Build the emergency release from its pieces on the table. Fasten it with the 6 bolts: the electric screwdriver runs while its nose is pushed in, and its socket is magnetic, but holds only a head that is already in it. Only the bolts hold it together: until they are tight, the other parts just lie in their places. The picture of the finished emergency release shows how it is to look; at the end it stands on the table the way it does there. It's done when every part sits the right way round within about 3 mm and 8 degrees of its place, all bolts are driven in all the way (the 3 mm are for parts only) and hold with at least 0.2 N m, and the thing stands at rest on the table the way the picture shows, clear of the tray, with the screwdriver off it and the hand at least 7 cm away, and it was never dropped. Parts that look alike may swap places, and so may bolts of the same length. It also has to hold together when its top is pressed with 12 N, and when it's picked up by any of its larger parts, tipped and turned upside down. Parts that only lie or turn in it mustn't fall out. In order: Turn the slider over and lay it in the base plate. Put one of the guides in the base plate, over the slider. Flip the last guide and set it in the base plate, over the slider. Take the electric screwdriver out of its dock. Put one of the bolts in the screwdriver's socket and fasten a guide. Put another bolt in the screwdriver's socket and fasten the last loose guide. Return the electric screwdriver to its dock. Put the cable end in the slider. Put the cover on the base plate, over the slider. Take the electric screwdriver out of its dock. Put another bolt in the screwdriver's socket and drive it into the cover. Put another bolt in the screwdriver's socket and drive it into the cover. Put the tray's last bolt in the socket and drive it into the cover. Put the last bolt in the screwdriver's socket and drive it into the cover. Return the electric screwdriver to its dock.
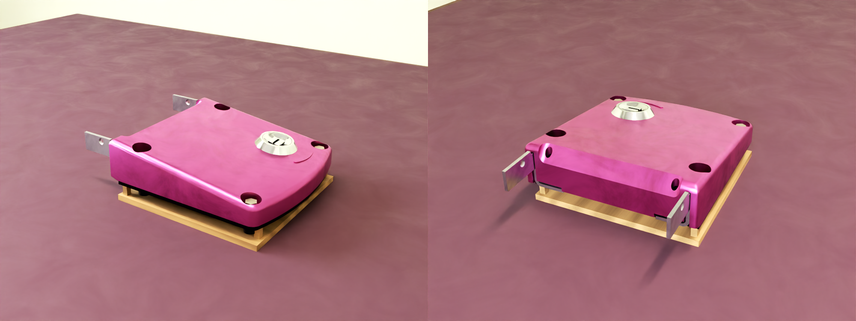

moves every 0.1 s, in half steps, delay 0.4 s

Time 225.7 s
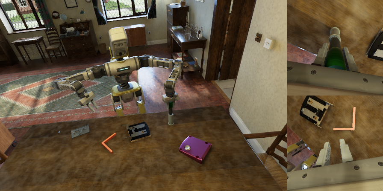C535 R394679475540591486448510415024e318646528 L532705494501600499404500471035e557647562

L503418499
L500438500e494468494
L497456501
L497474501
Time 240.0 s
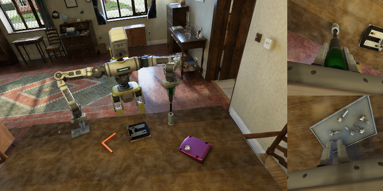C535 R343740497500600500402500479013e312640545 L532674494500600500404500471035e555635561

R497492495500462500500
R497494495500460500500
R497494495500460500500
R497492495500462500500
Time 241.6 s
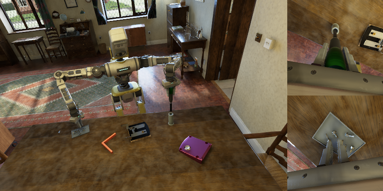C535 R341733492500600500481500402013e312639545 L532674494500600500404500471035e555635561

R502536501500496500500
R502520501
R500506500
hold
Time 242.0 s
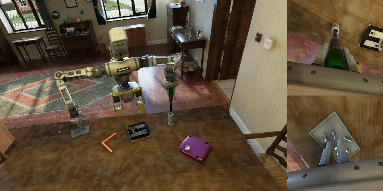C535 R341737491500600500500500400013e312641543 L532674494500600500404500471035e555635561

hold
hold
hold
hold
hold
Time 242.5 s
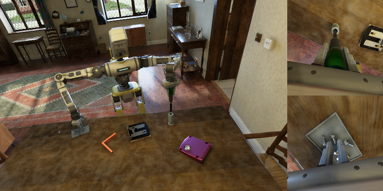C535 R341741491500600500501500400013e313643542 L532674494500600500404500471035e555635561

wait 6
R500502500
R502512501
R504522499
R503524499
R500518500500502500500
R500516500
R498514499
hold
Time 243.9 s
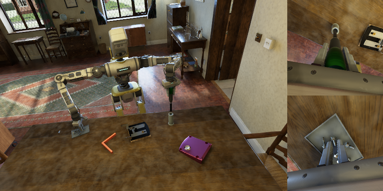C535 R342744491500600500501500400013e313644541 L532674494500600500404500471035e555635561

hold
hold
hold
R499502502500500500488
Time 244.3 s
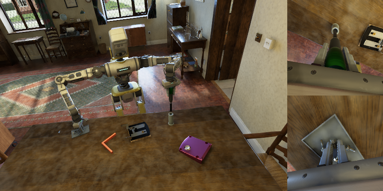C535 R341747491500600500500500400013e313646539 L532674494500600500404500471035e555635561

hold
hold
hold
hold
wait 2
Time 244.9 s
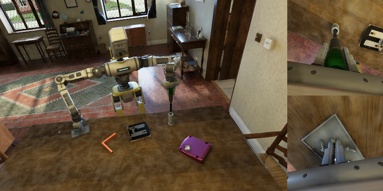C535 R341747491500600500500500400005e313646539 L532674494500600500404500471035e555635561

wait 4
R500496500 L493498502500498500500
R498480499 L478498504500494500500
R506464500499500496500 L456496507500490500500
R524456503500500492500 L430494510500486500500
R550462507501500484500 L410494514500482500500
R576476511502498473500 L399494517500480500500
R595488512502498465500 L394498518500478500500
R602492515503498463500 L394500518499478502500
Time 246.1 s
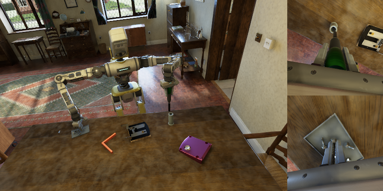C535 R342743491501600500500500400005e313644541 L528674495500600500406500467035e555635560

R604492515503498463500 L397502516499478502500e464486460
R605490513503498463500 L399502515500478500500
R603486511503498463500 L402500514500478500500
R601484510503496463500 L402500514500478500500
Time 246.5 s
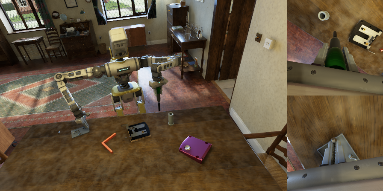C535 R357737493519598501501501400005e313642542 L507673498501600500412501453035e550633554

R603486513503496463500 L401500515499478502500
R602488515500498465500 L399496515499478502500
R600488516500498465500e515528473 L401494515500478500500
R597486517503498463500 L407496515500480500500
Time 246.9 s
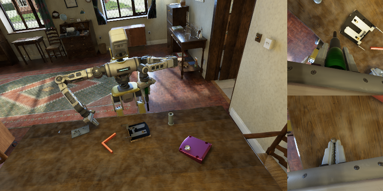C535 R382734496547588504504503400005e314648538 L482674502501600499422500438035e539630542

R596484515503498463500 L423498512500484500500
R595486517502498465500 L447500509500488500500
R595486517502498465500e525550472 L469500505499492502500
R596486515503498463500
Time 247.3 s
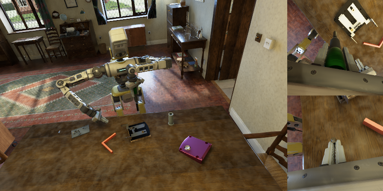C535 R404731499569573507507503400005e317655532 L461674505501600500433501426035e524626532

R596482513503498463500 L498498499
R594482514502498465500
R590482515500498465500
R586484514502498467500
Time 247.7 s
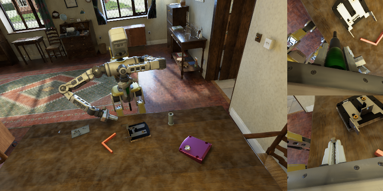C535 R422729503583555509509503400005e321663528 L451674507501600500439500421035e518625530

R568484511501500475500
R536482505502500488500
R512482502
hold
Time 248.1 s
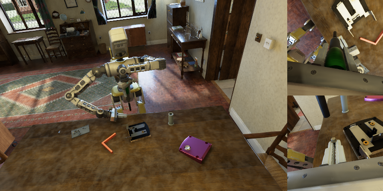C535 R442725505595531511511502401005e330679525 L450674506500600500439500421035e518626530

hold
hold
hold
hold
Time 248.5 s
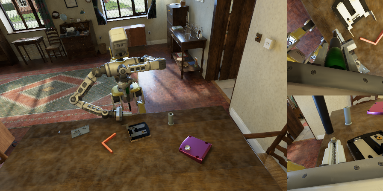C535 R452721507597519512512502401005e335686525 L450674506501600500439500421035e518626530

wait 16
R500498500
R497488501
R497480501
R497484501
R497488501
R498492499
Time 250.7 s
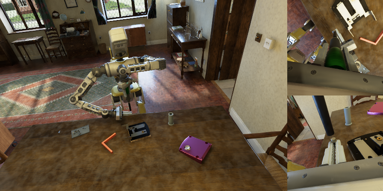C535 R452721507597520512512502401005e335686525 L451674506500600500439500421035e518626530

R500492500
R502492501
R500490500499500497500
R500490500
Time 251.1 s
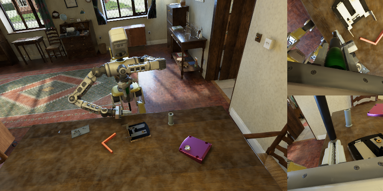C535 R451718507597520512512502401005e334684524 L450674506500600500439500421035e518626530

R502490501
R502490501
R500490500
hold
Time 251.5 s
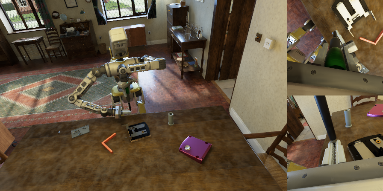C535 R451717507597520512512501401005e333683524 L450673506500600500439500421035e518625530

hold
hold
hold
hold
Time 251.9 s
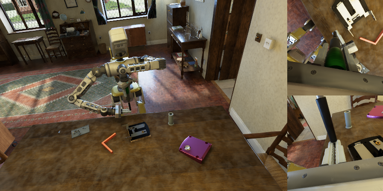C535 R451715507597519512512501401005e333683524 L450673506500600500439500421035e518625530

hold
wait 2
R500502500
R502504501500500500517
hold
